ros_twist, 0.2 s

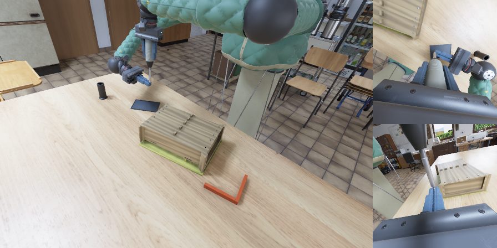R 675 -81 168, -46 87 -19, 88 47 0, 2. L 668 -70 312, 2 0 -100, 57 -82 1, 37. Base. Camera 1028 725 621, -48 -61 -63, -83 55 9

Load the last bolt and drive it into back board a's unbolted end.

right_twist: {linear: {x: 0.000, y: -0.002, z: 0.000}, angular: {x: 0.00, y: 0.00, z: 0.00}}
right_gripper: {position: 0.000}
left_twist: {linear: {x: -0.002, y: 0.001, z: -0.001}, angular: {x: 0.01, y: -0.01, z: -0.70}}
left_gripper: {position: 0.027}
cmd_vel: {linear: {x: 0.000, y: 0.000}, angular: {z: 0.00}}
